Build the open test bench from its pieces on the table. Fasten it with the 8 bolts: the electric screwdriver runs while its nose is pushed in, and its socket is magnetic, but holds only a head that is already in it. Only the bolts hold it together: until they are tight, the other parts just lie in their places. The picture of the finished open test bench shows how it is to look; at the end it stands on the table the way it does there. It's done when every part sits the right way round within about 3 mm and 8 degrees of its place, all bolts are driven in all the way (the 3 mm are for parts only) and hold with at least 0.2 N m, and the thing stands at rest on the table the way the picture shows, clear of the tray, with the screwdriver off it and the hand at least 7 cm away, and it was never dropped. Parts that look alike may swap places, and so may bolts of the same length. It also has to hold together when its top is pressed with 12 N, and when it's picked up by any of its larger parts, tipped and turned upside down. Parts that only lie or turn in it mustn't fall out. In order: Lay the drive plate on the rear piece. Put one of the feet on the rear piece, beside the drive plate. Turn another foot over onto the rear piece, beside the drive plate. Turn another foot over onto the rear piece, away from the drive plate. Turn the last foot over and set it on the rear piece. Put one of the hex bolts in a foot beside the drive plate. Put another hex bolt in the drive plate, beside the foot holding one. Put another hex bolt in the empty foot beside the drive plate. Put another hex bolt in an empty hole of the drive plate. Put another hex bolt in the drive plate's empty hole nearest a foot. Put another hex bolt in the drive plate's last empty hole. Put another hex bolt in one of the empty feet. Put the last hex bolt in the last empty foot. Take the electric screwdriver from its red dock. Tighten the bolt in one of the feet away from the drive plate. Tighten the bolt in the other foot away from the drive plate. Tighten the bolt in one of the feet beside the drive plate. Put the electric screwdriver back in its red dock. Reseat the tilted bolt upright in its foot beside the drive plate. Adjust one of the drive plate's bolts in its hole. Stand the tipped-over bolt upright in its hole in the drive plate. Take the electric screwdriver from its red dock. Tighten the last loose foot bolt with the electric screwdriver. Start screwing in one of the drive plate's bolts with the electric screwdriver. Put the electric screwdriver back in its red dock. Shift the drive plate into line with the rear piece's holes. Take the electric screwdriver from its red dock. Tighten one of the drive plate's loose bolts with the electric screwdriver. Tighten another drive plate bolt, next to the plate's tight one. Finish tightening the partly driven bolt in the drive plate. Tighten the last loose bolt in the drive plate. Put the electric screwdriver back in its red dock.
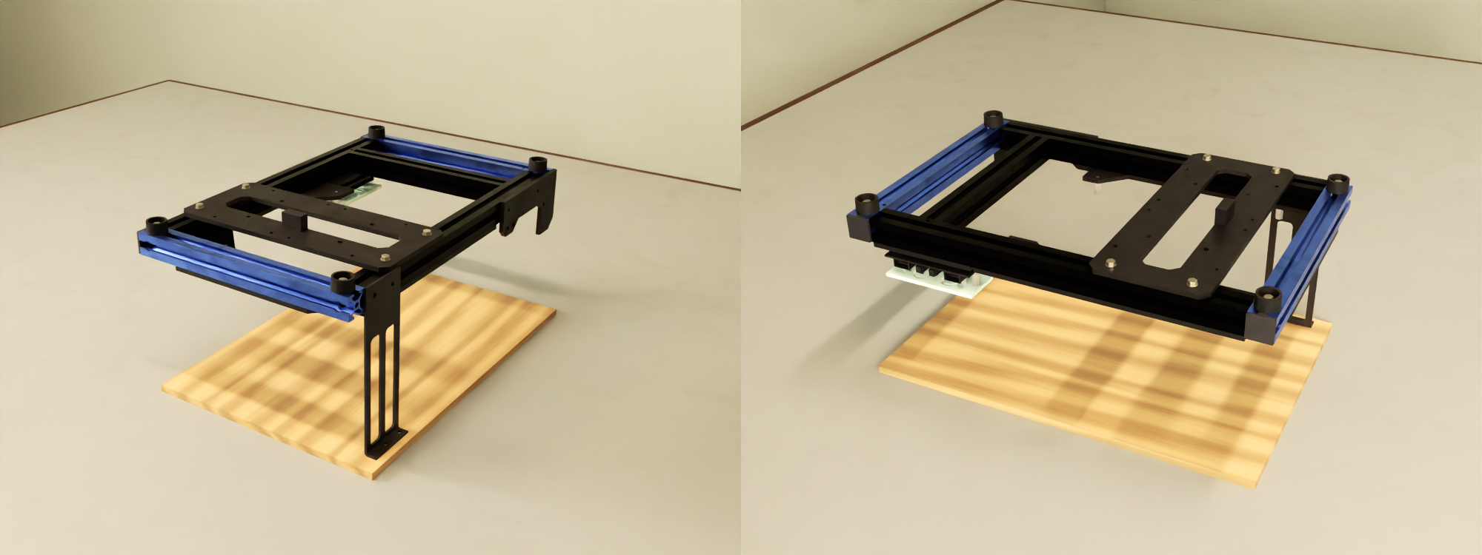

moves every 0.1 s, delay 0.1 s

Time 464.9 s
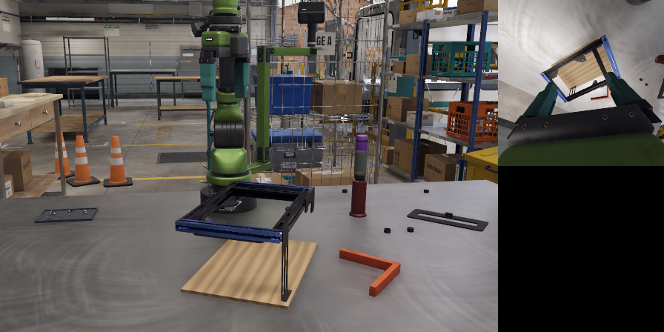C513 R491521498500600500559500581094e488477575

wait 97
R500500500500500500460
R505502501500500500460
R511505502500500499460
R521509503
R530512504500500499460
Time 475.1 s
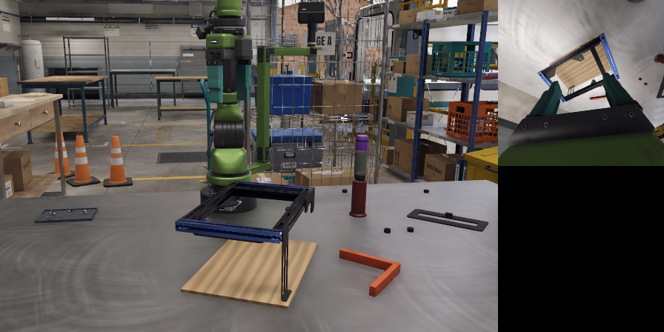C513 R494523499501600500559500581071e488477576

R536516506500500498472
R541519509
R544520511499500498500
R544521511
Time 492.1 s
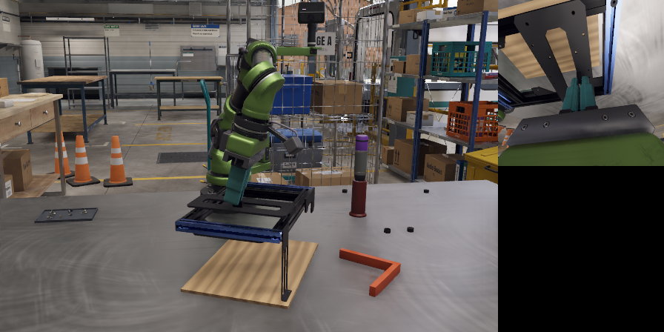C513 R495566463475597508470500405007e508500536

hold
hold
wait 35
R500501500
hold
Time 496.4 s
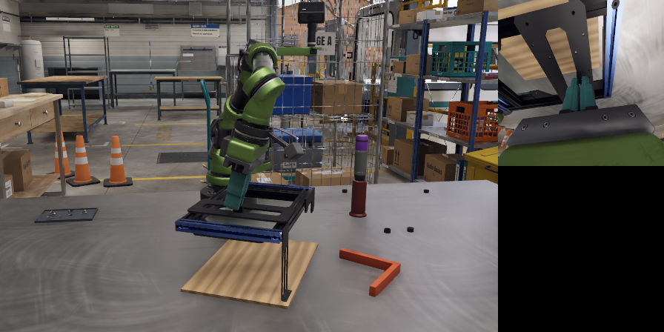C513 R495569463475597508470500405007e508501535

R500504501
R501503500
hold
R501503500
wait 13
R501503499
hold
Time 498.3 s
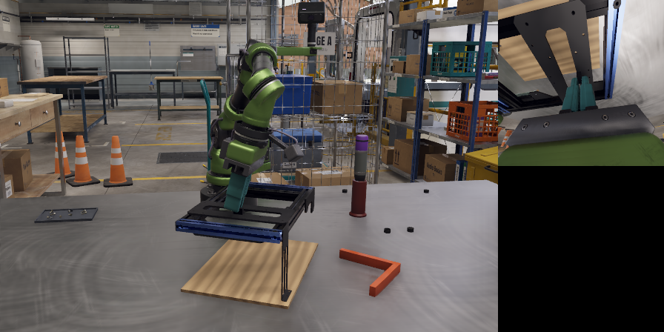C513 R495569463476597508470500405007e508501535

hold
hold
hold
hold
hold
hold
hold
hold
hold
hold
hold
R501504499
hold
R501505499
hold
R501506499
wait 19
R501506500500501500525
hold
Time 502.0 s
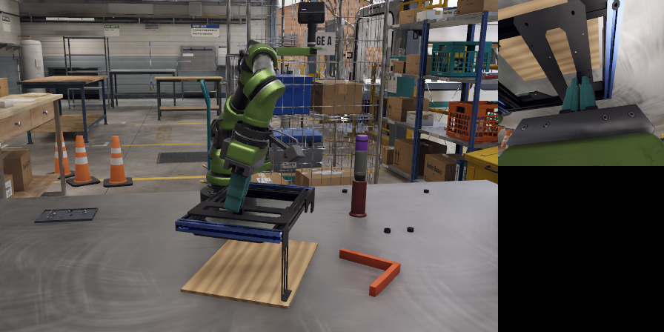C513 R495569463475597508470500405007e508501535

hold
hold
hold
hold
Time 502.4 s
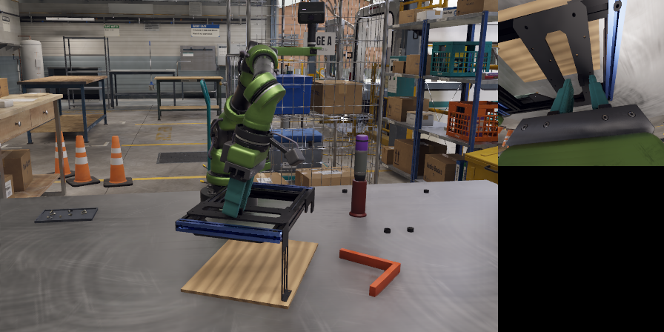C513 R496571463475597508469500405032e508502534

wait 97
R500498499
R500493499
R503488502500498500500
R512484507500495499500
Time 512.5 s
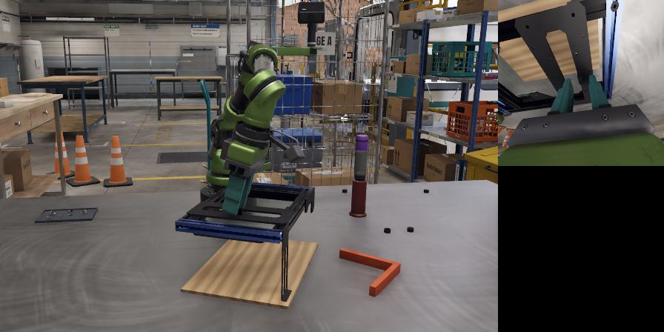C513 R496569463475597508469500405032e508502534

R522483513501491499508
R533489520501487499500
R542495524501484499500
R543498526501483499500
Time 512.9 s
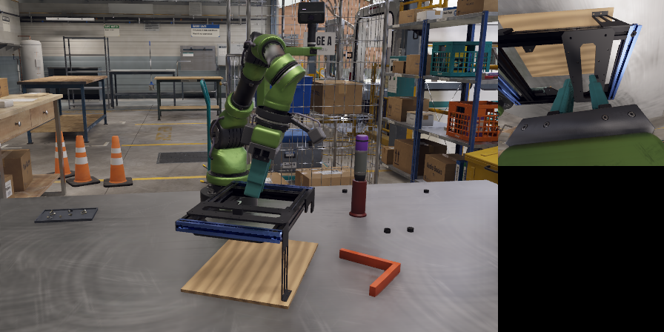C513 R508563470476597505485501401036e511496541

R542500527501483498500
R542502529501483498500
R541503529501482498500
R542505529501483498500
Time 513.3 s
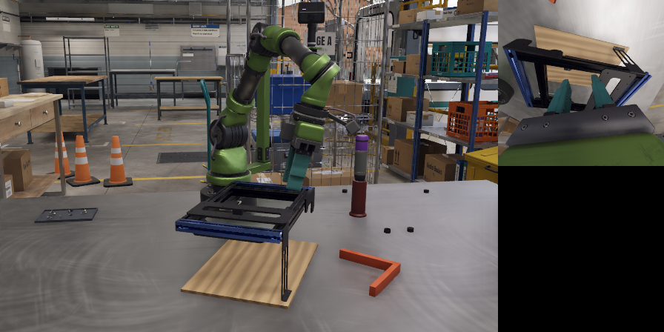C513 R526563482477597499512502401040e514490553

R543507530502483498500
R542508530502483498500
R541509530501484498500
R540512530501484498500
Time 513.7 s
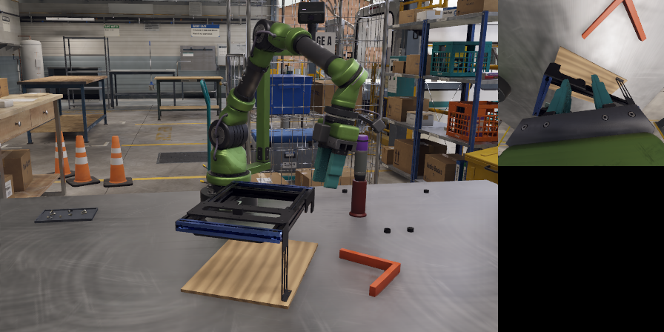C513 R545566496481598496538503408040e516487560

R539515530501484498500
R538516530501484497500
R537517529501484497500
R536519529501484498500
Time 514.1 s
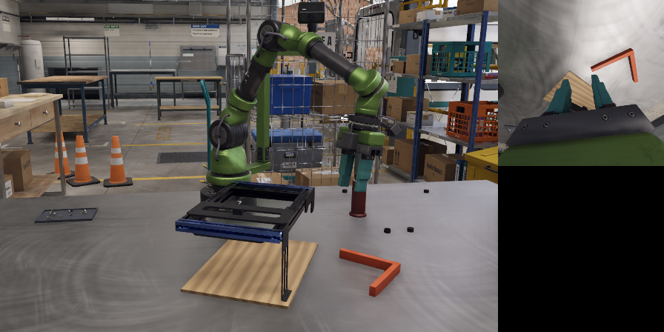C513 R562573509486599493560503420040e520487565

R535520529501484498500
R535522530501485497500
R534524531502485497500e513508500
R533526531502485497500
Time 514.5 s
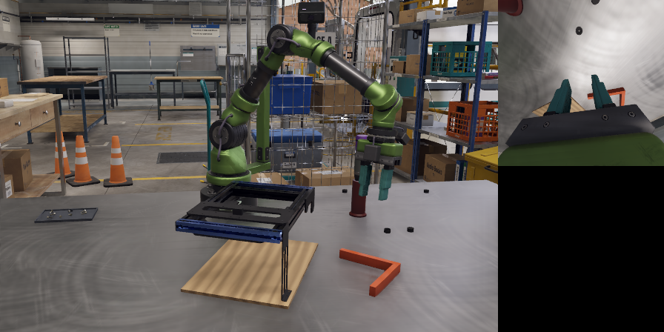C513 R578583523491599491578502437040e526489567

R530528528501486497500
R524527523501489498500
R517524516501492499500
R510519509500495499500
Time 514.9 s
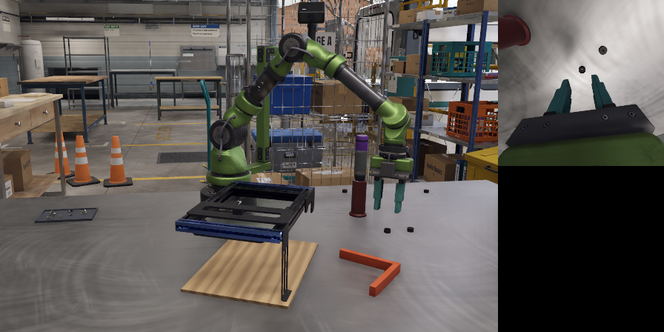C513 R590594534495600492588501453040e533494567

R504514502
R501510499
R500507499
hold
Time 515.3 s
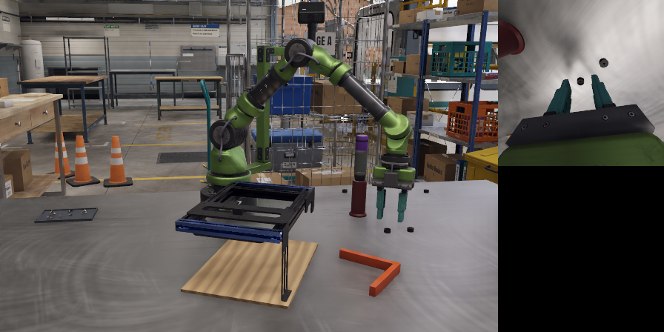C513 R592600535496600492590500456040e536497566

hold
R500500500
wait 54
R500500500500500500488
R500501500501500500500
R499503500502500499500
R498506500503500498500
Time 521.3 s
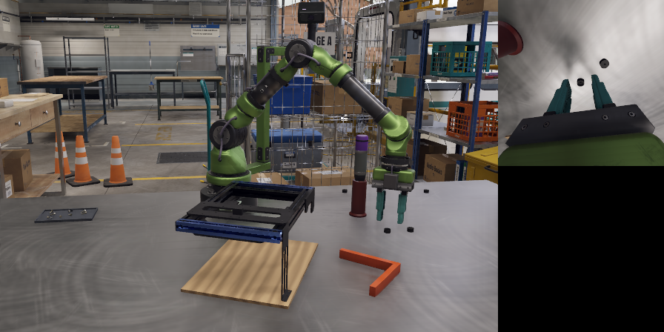C513 R592601535496600492590500456040e537498566

R498508499503500498500
R499509499503500498500
R499509500504500498500
R500507501
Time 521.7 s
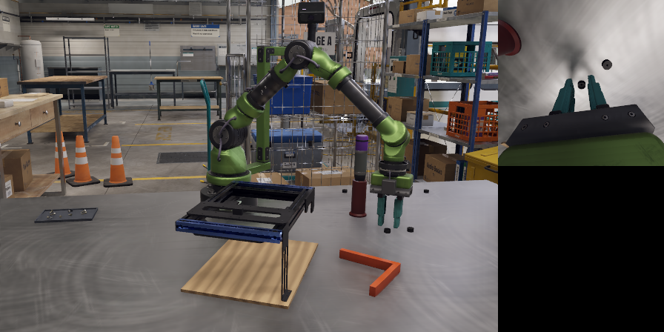C513 R591604535499600497590500455028e536499563

R500505501502500499500
R500504501
R500503500500500500500
hold
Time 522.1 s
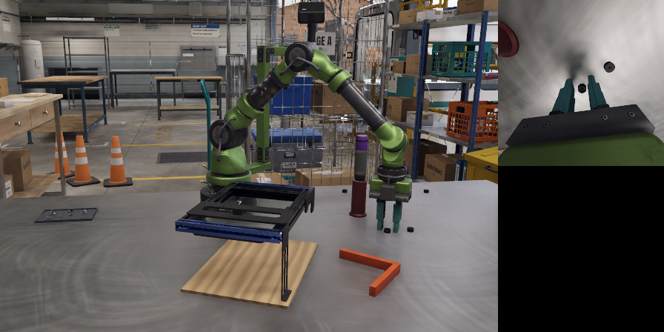C513 R591607535501600500590500456028e536500561

hold
R500500500500500500472
hold
hold
hold
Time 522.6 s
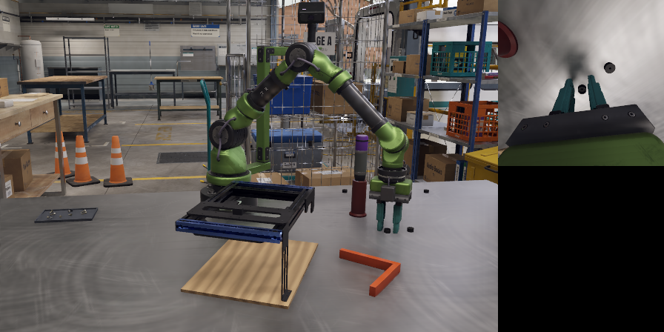C513 R591607535500600500590500456022e537500561

hold
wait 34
R500498500
R500493499
R499486497500501500500
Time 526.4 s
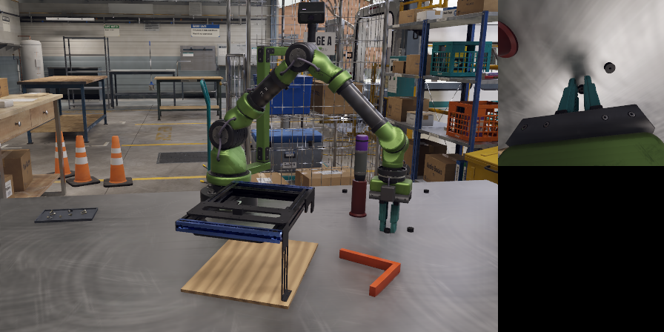C513 R591607535500600500590500456015e537500561

R495479488500504500500
R491475478500506501500
R486475467500509501500
R483477460499512501500
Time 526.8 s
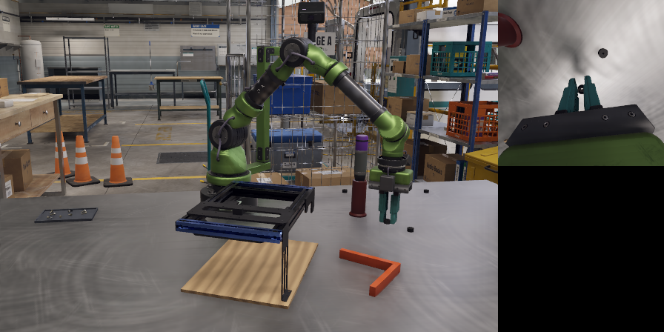C513 R589598530500600500587500451015e533497561

R480478456499513501500
R478480456500513501500
R476480458500513501500
R473481461500514501500e487500486
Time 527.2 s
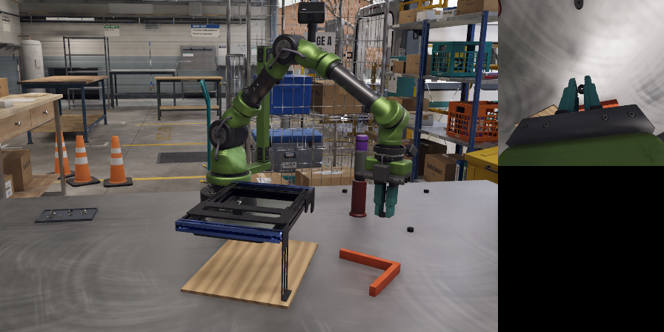C513 R580589511499600500576501435015e528496556

R470481462500514501500
R468481462500513501500
R465482463500513500500
R462483463500514500500
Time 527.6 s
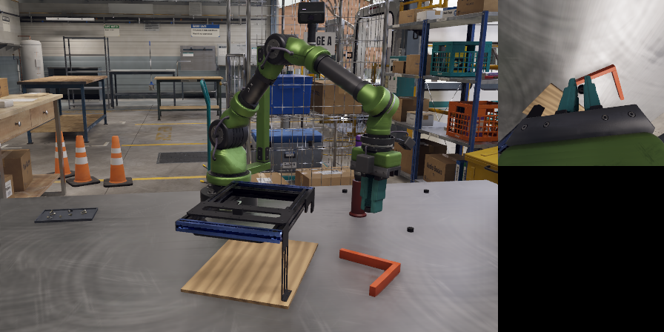C513 R567580494497600500561502421015e523496550

R461484465500514500500
R461485468500513501500
R460485471499513501500
R458486472499514500500
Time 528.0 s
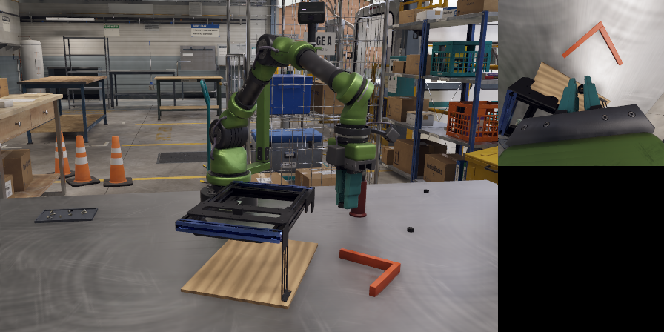C513 R550572478497600501543502410015e517496545

R455488474500514500500
R452490476500514500500
R451492478500513500500
R450492481499513500500
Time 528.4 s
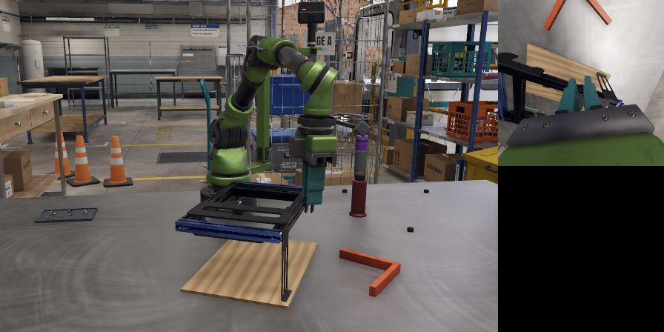C513 R530567466498600501522502403015e511498540

R451493484499514500500
R452494485499514499500
R450497487500514499500
R448500490500513500500
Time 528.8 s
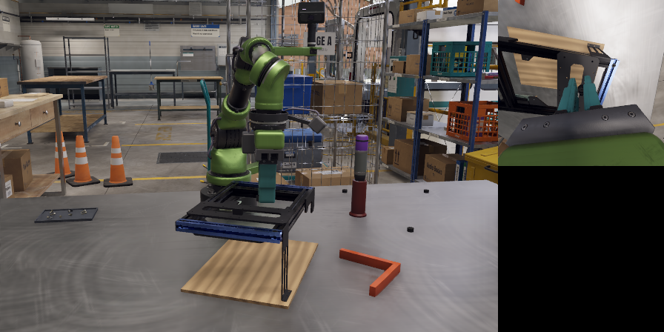C513 R508564458499600501501501400015e503499535

R447500493499513500500
R448501495499513499500
R456504498499511499500
R468508500499509500500
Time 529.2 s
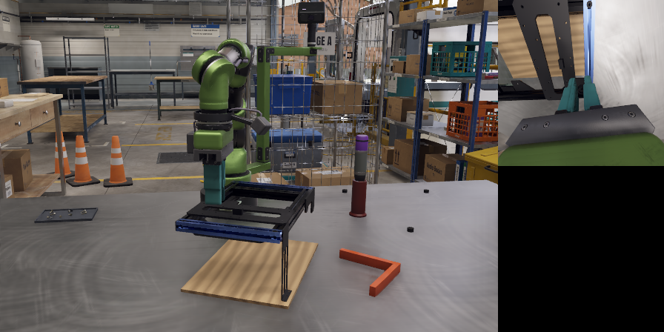C513 R485564455500600500481500402015e494501532

R482510500
R492511499500502500500
R499510499
R501507500
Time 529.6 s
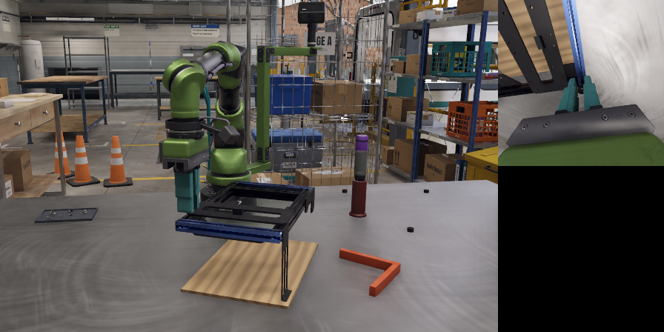C513 R476568455501600500472500404015e491502530

hold
R500501500
hold
hold
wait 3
